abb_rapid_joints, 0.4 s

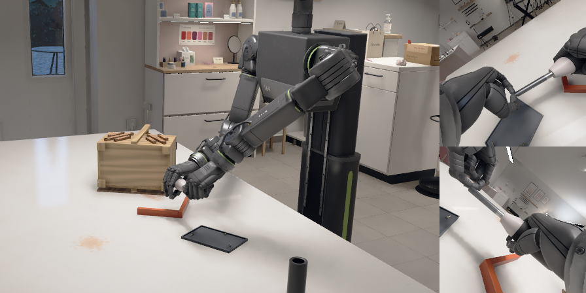R joints 16 -1 -49 89 -35 -48 54, 529 95 66, 48 16 -86, 85 17 50, 0, tips 13 38 102, 18 46 104, 5 28 97, -11 39 103, -24 40 91. L joints 100 53 -138 110 26 -31 107, 514 219 94, 1 -23 -97, -100 0 -1, 0, tips 14 -33 90, 16 -45 92, 6 -37 53, -8 -36 47, -19 -35 42. Torso joints 739. Base. Camera 1152 1484 622, -47 -84 -26, -88 48 4
T_ROB_R: MoveAbsJ [15.7,-0.8,-49.0,89.0,-35.0,-47.6,54.0], vmax, fine, tool0;
T_ROB_R: g_MoveTo 0.0;
T_ROB_R: Set_thumb [13.3,38.4,102.0];
T_ROB_R: Set_index [17.9,46.2,103.9];
T_ROB_R: Set_middle [4.6,27.8,97.0];
T_ROB_R: Set_ring [-10.5,39.1,102.6];
T_ROB_R: Set_little [-23.8,40.1,90.9];
T_ROB_L: MoveAbsJ [100.4,52.5,-138.5,110.3,25.6,-30.9,106.8], vmax, fine, tool0;
T_ROB_L: g_MoveTo 0.0;
T_ROB_L: Set_thumb [14.1,-33.2,90.1];
T_ROB_L: Set_index [15.8,-45.4,91.5];
T_ROB_L: Set_middle [5.7,-37.5,52.6];
T_ROB_L: Set_ring [-8.1,-35.7,46.9];
T_ROB_L: Set_little [-18.6,-35.4,42.5];
Set_torso [738.5];
Set_base [0.0,0.0,0.0];

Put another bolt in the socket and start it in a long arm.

T_ROB_R: MoveAbsJ [15.8,-0.8,-49.1,89.2,-34.7,-47.9,53.7], vmax, fine, tool0;
T_ROB_R: Set_thumb [12.1,49.8,97.7];
T_ROB_R: Set_index [16.6,36.9,100.4];
T_ROB_R: Set_middle [4.7,27.0,96.4];
T_ROB_R: Set_little [-22.8,39.1,91.0];
T_ROB_L: MoveAbsJ [100.4,52.5,-138.5,110.3,25.5,-31.0,106.9], vmax, fine, tool0;
T_ROB_L: g_MoveTo 5.3;
T_ROB_L: Set_thumb [15.5,-25.9,90.0];
T_ROB_L: Set_index [14.8,-51.4,91.5];
T_ROB_L: Set_middle [5.7,-37.5,57.6];
T_ROB_L: Set_ring [-8.1,-33.7,51.9];
T_ROB_L: Set_little [-18.6,-34.4,45.5];
Set_base [0.0,-0.2,0.0];
